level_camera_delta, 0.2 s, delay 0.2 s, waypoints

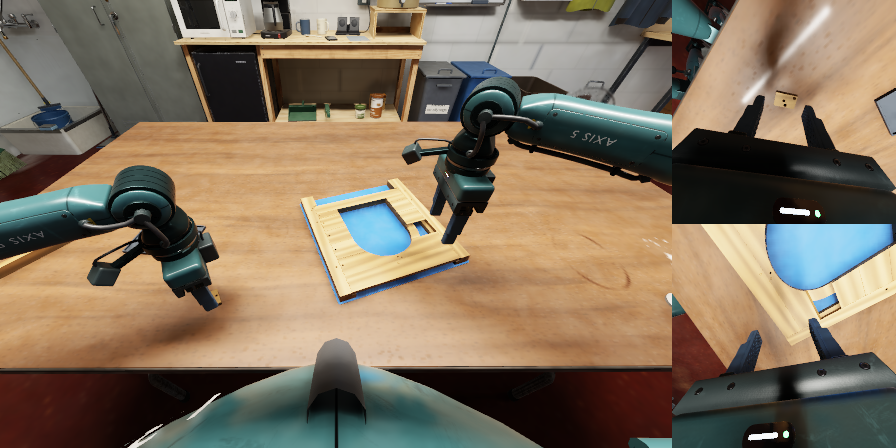R 200 324 339, 0 100 0, 0 0 100, 66. L -233 395 240, 0 100 0, -52 0 85, 53. Base. Head 0 44. Camera 437, 0 69 72, 100 0 0

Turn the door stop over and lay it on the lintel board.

R501499499 L500508502500501500500 B500500500 E501500
